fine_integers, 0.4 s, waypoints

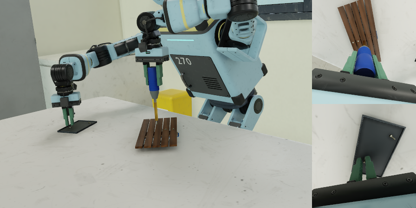R 662 -171 28, 0 0 -100, -80 60 0, 10. L 491 199 202, 1 -1 -100, 34 -94 1, 36. Base. Camera 1299 1245 453, -59 -77 -24, -78 63 -8
66150,-17088,2776,14108,-28040,-50,983,49123,19937,20210,30879,5344,64,3586,0,0,0

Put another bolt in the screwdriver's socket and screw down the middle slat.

66159,-17067,2792,14167,-27993,-75,992,49073,19988,20061,30878,5345,73,13,5,42,-1
